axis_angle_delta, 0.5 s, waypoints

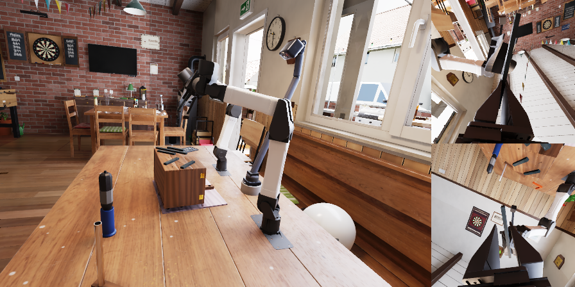R 330 -162 400, 29 92 -26, -82 10 -57, 26. L 302 -85 458, -6 -99 9, 88 -1 47, 6. Camera 474 923 483, -28 -93 -24, -96 27 7

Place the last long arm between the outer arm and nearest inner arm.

right position: 1.5 1.3 -1.1; rotation: -0.24 0.76 -0.60 14.8; gripper: 2.6
left position: 5.2 3.0 -2.0; rotation: -0.06 0.90 0.44 27.8; gripper: 0.0
